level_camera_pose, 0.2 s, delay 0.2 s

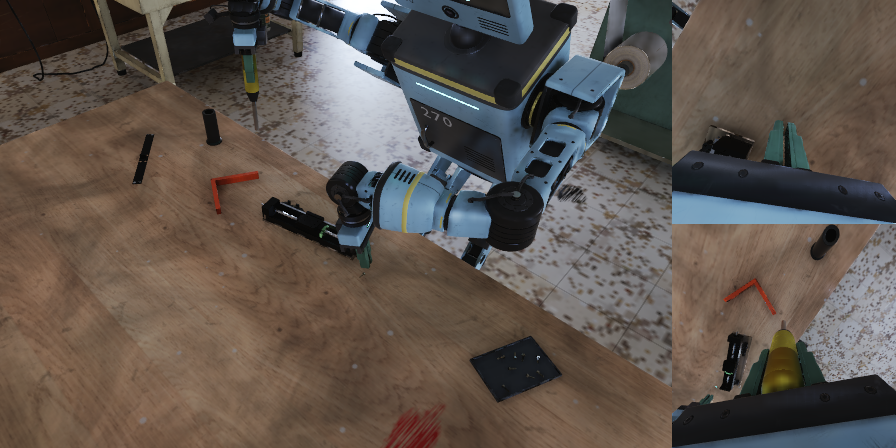R -205 578 1160, 0 100 0, 0 0 100, 35. L 71 821 756, 21 98 -8, -36 0 -93, 5. Base. Camera 879, 0 68 73, 100 -1 0
R449645540500600500500500600035 L518705439521598492464500407005 B500500500

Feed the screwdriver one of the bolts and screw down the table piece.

R449644540500600500500500600025 L516707440503600500523499403009
